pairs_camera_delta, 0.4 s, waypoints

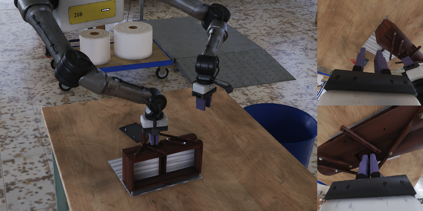R -18 132 1891, -2 88 47, -97 9 -21, 6. L 176 -2 1945, -2 88 47, -62 35 -70, 26. Base. Camera 1174, 2 -89 -46

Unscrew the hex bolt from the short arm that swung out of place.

R: position x=+0 y=+0 z=+0 rotation rx=+1.3 ry=-49.4 rz=-25.9 grip=-6 | L: position x=+0 y=-1 z=+0 | base forward=+0 left=+0 turn_left=+0.0
